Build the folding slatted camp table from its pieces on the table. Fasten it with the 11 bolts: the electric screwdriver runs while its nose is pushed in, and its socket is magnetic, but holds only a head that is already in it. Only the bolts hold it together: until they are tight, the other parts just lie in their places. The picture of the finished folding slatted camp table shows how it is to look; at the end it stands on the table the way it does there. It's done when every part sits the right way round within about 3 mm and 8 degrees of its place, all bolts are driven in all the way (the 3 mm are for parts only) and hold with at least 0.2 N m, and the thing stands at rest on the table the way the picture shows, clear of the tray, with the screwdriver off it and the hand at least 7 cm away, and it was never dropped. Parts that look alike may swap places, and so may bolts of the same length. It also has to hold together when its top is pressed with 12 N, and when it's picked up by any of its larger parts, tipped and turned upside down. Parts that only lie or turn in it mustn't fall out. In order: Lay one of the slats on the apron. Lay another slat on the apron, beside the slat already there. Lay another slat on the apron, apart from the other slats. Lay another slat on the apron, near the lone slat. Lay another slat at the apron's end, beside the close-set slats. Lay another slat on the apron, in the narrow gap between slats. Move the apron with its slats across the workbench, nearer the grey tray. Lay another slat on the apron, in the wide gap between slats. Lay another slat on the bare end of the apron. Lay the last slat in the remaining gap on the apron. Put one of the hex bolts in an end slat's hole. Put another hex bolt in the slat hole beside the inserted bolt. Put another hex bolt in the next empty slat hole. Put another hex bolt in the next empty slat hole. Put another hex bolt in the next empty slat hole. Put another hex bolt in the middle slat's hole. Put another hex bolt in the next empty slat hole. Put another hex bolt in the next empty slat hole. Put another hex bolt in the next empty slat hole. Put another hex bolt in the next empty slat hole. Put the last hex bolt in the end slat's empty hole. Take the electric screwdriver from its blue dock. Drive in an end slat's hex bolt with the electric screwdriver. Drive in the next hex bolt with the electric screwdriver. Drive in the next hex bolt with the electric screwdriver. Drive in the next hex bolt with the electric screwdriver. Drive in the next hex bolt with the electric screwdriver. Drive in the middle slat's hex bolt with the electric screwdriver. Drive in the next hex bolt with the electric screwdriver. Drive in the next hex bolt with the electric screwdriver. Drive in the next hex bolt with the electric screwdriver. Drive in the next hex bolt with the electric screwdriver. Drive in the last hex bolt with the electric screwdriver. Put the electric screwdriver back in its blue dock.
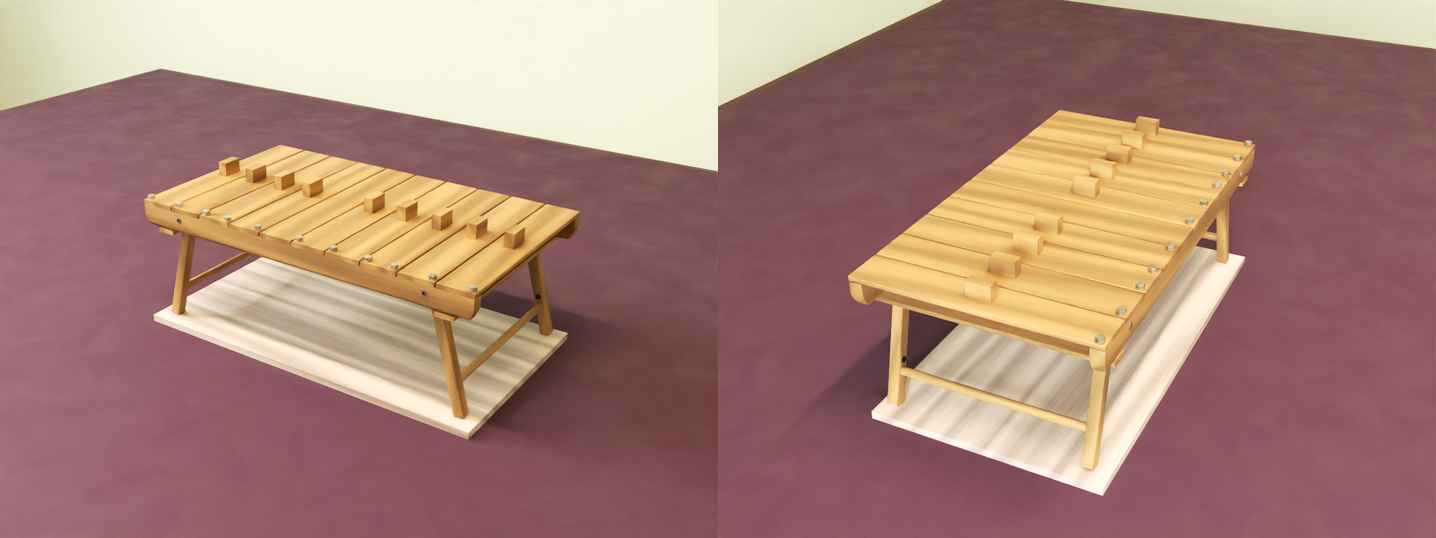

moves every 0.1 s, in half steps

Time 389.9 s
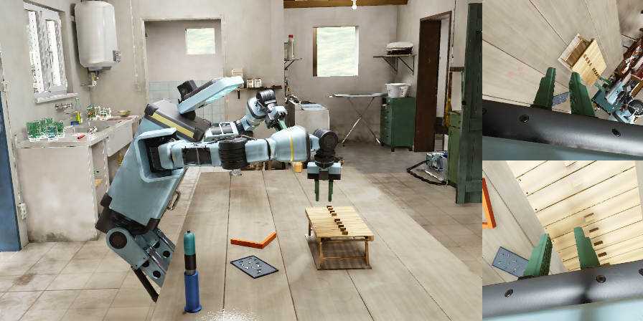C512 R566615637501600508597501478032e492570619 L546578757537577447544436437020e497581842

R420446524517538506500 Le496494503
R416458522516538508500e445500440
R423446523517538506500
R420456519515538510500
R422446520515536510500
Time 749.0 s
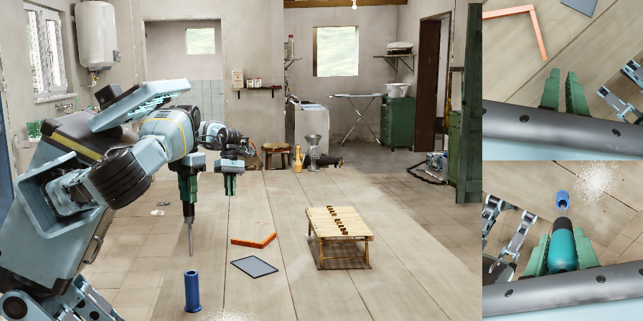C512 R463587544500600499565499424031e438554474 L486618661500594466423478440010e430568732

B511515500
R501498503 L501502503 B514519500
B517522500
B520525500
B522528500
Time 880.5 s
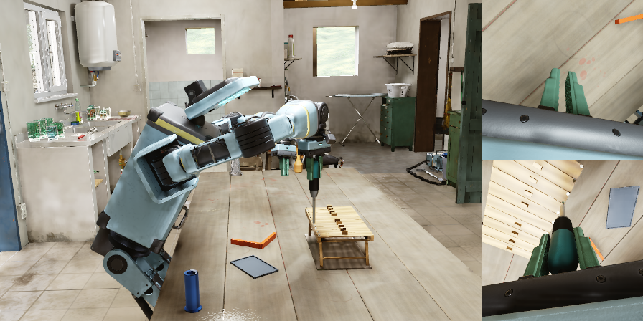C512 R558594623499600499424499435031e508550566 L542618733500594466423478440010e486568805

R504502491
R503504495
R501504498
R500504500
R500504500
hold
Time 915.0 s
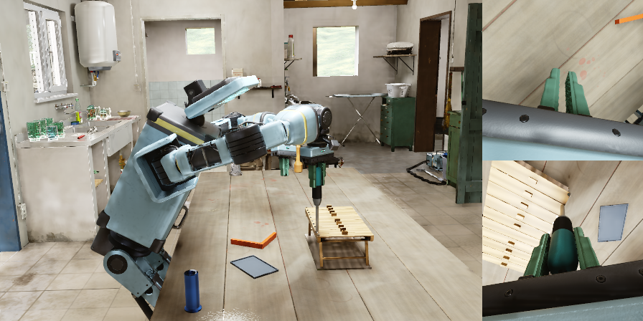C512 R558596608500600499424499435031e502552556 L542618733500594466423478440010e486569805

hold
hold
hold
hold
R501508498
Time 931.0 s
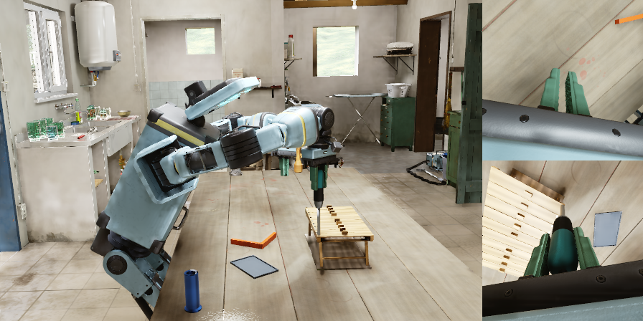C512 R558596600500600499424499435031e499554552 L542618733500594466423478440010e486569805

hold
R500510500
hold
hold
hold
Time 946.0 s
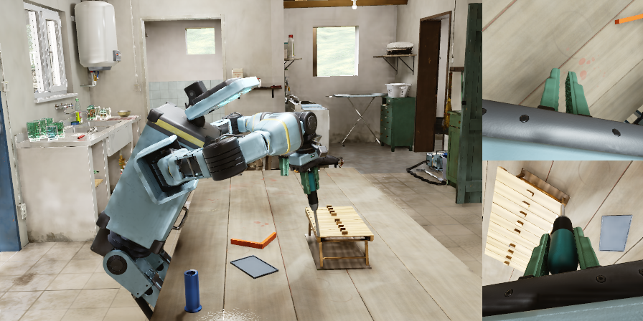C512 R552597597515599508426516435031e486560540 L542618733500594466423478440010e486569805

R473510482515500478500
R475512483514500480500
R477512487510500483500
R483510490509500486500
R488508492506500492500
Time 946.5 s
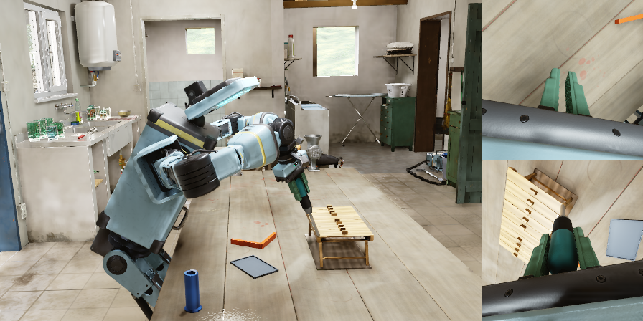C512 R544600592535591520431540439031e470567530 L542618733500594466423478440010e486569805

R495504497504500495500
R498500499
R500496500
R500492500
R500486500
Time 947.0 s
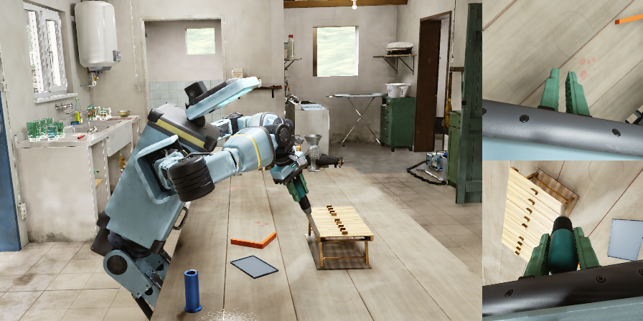C512 R543600592537590521432542440031e467568529 L543618733500594466423478440010e486569805

R500480500
R500476500500500500500e505484504
R502470501496500503500
R503468504493500510500
R506472505489500519500
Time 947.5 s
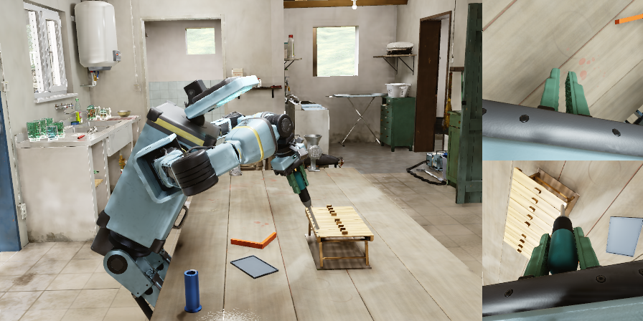C512 R543593592533592519431538439031e471564531 L542618733500594466423478440010e486569805

R511476505484500523500
R512482508483500525500
R511484510485500526500
R511486510485500526500
R512488508484500523500e546468542
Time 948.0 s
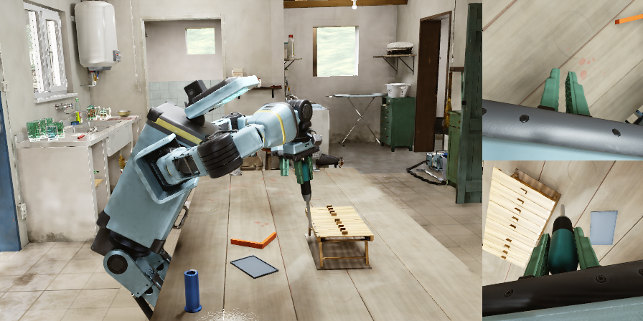C512 R546588594509599505425510435031e487556541 L542618733500594466423478440010e486569805

R510492507488500516500
R506496505492500512500
R502500501
hold
hold
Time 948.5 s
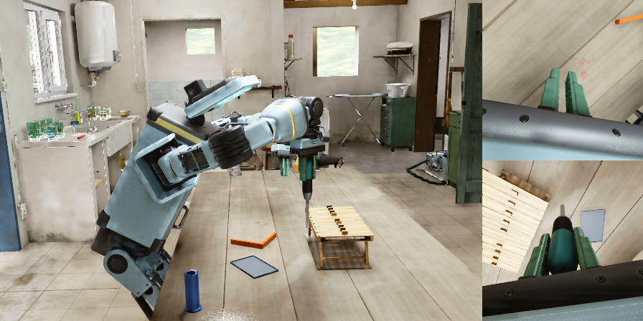C512 R548587595499600499424499435031e492552546 L543618733500594466423478440010e486568805

hold
hold
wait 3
B496497500
B489493500
B481487500
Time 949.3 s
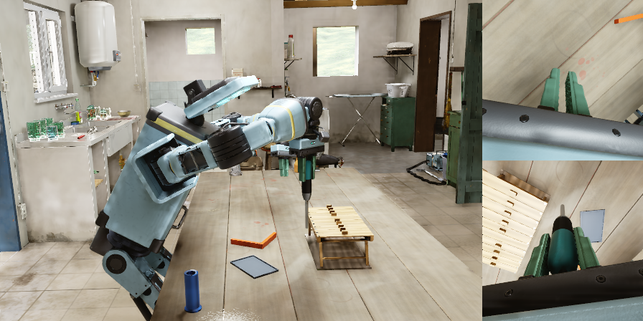C512 R547588594499600499424499435031e490552545 L541618732500594466423478440010e484568803

B474482500
B467477499
B460473499
B455470500
B452467500
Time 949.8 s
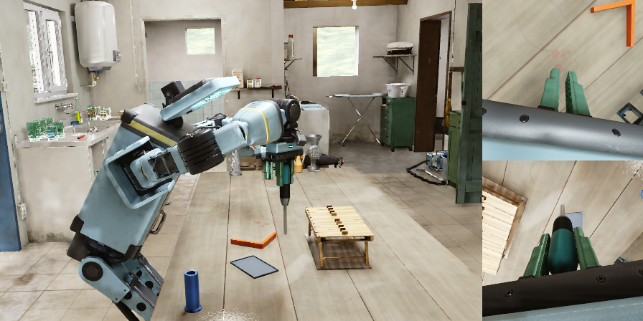C512 R527587580499600499424499435031e470552532 L521618719500594466423478440010e465568790

B450465499
B449465499
B449465500
B450466500
B453468500
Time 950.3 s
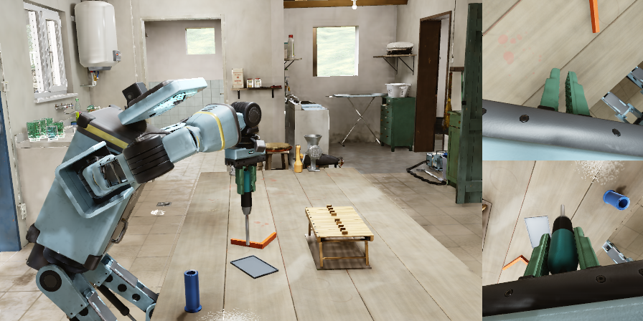C512 R498587561500600499424499435031e442552513 L493618699500594466423478440010e437568771

B457471499
B463474499
B469478500
B476483500
B483489500
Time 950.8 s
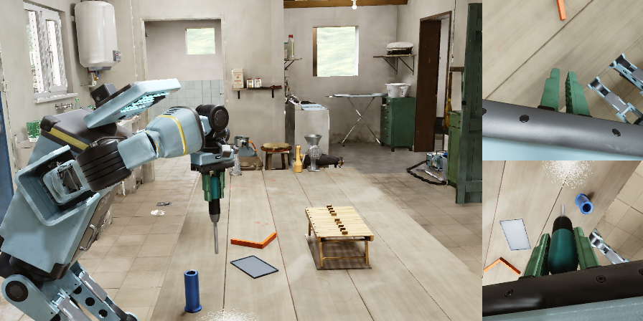C512 R478587547500600499424499435031e422552499 L473618686500594466423478440010e418568758

B491495500
hold
hold
hold
hold
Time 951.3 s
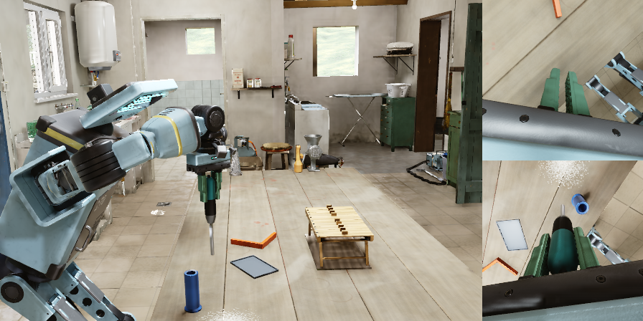C512 R477587546499600499424499435031e420552498 L472618685500594466423478440010e416568756

hold
hold
hold
hold
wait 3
R496498500
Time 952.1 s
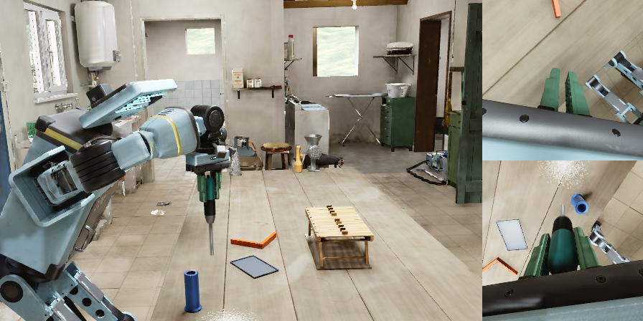C512 R476587546499600499424499435031e420552498 L471618685500594466423478440010e415568756

R484500497
R468502493
R445502489
R436502489
R451502492
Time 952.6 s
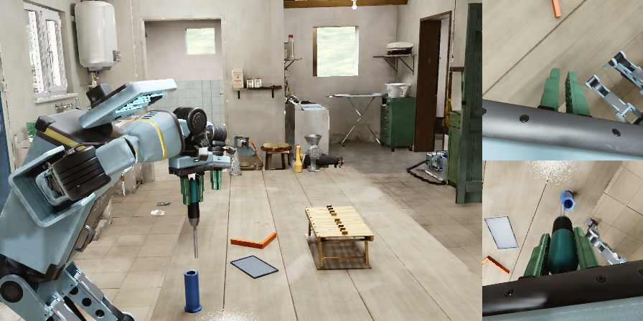C512 R464589544500600499424499435031e413554492 L471618685500594466423478440010e415568756

R471500495
R487500498
hold
R500498500
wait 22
R500500500
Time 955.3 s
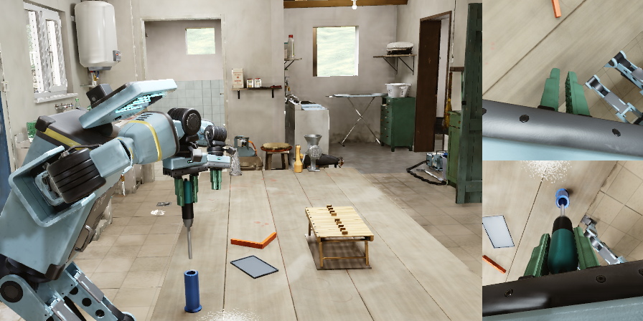C512 R462589544500600499424499435031e411555491 L471618685500594466423478440010e415568756

R501510498
R500522496498500499500
R499536497
R500548500
R503556499e495516493
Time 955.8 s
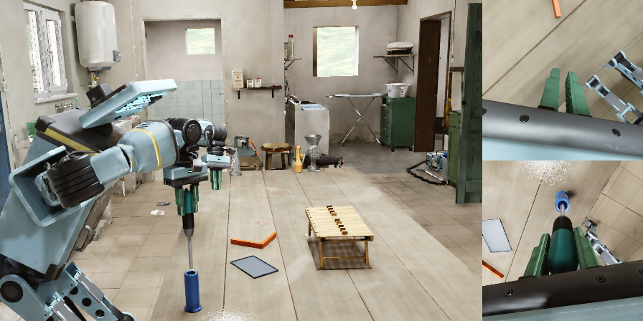C512 R462597543500600498424499435031e410559489 L471618685500594466423478440010e415568756

R503560499
R501562498
R498562499
R498554499
R498544499
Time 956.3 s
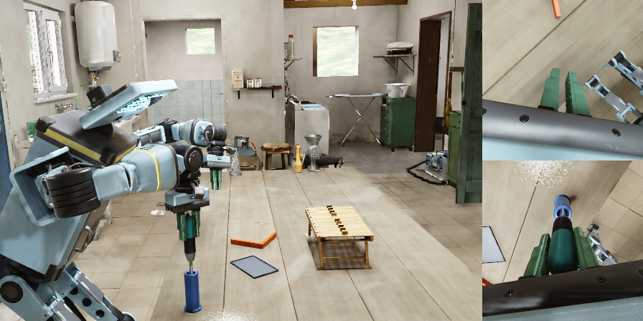C512 R462614543500600498424499435031e409565488 L471618685500594466423478440010e415569756

R500534500
R500526500
R500522500
R503520499
R502518501
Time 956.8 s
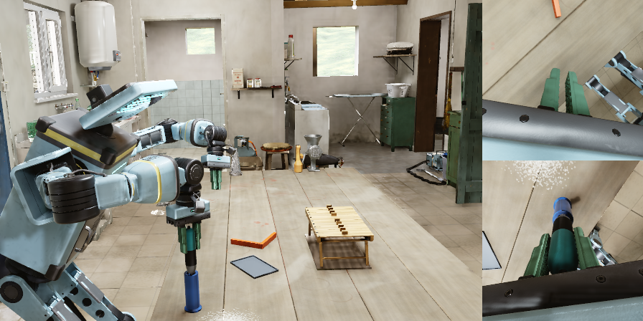C512 R462622543500600498424499435031e409568487 L471618685500594466423478440010e415569756

R499514502e500498500
R500508500
hold
hold
hold
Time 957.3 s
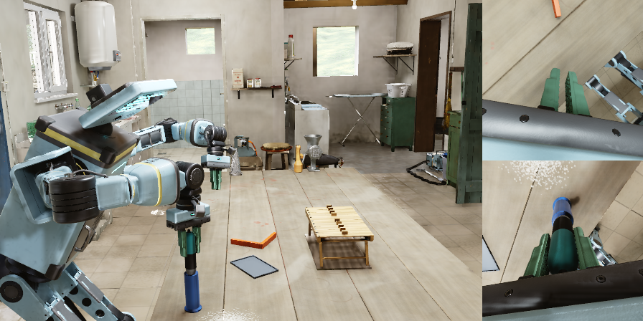C512 R462624543499600498424498435031e410567487 L471618685500594466423478440010e415568756

hold
R503502499501500498523
hold
hold
R500500500
R500494500
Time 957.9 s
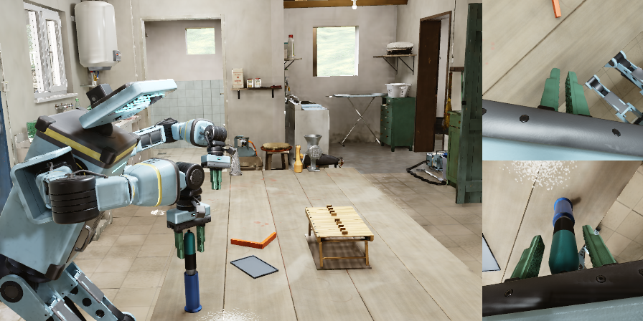C512 R462624543500600499424499435054e409568487 L471618685500594466423478440010e415568756

R500486500
R500470500
R500450500
R500434500
R498426499
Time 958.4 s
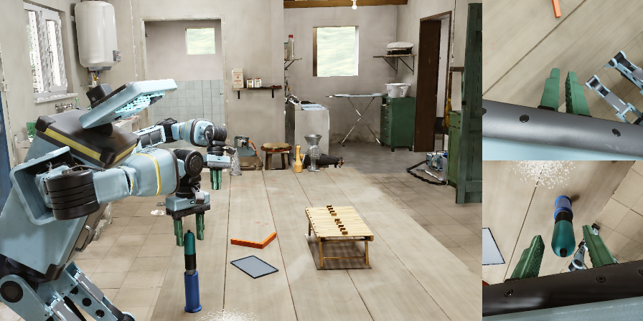C512 R462614543500600499424499435054e409565487 L471618685500594466423478440010e415568756

R498424499
R498430499e501470507
R498442499
R498460499
R500478500
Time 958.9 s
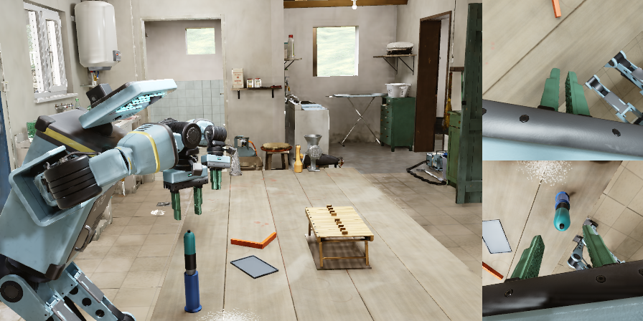C512 R462597542500600499424499435054e409558489 L471618685500594466423478440010e415568756

hold
hold
hold
hold
hold
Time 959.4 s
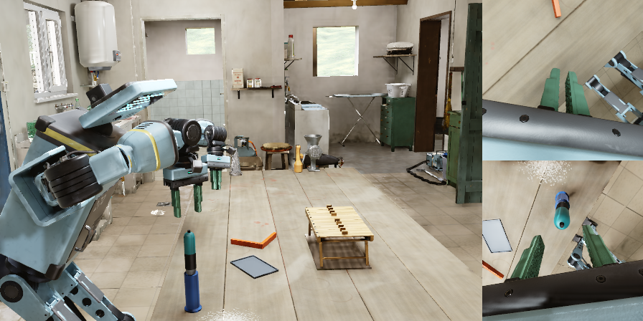C512 R462596542500600499424499435054e409558489 L471618685500594466423478440010e415568756

hold
hold
hold
hold
hold
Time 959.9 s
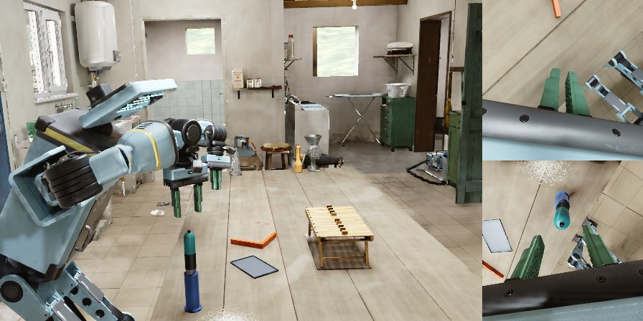C512 R462596542500600499424499435054e409558489 L471618685500594466423478440010e415568756

done
